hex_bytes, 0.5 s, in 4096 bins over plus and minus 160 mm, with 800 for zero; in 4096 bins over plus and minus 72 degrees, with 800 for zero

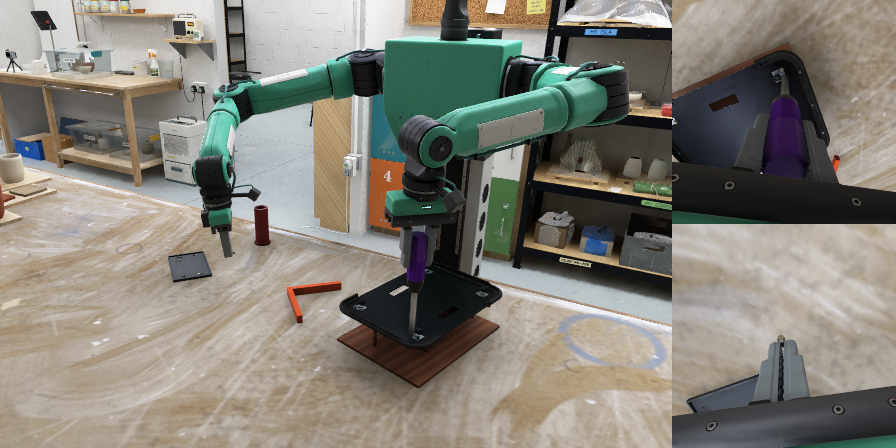R -265 579 1225, 11 99 0, 17 -2 -99, 2. L 142 411 846, -1 100 5, -98 0 -20, 29. Base. Camera 650, 0 38 92, 100 -1 0

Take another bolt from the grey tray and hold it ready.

D08B9078776EA8B9C3F727F17EF801800800800FFF800800800
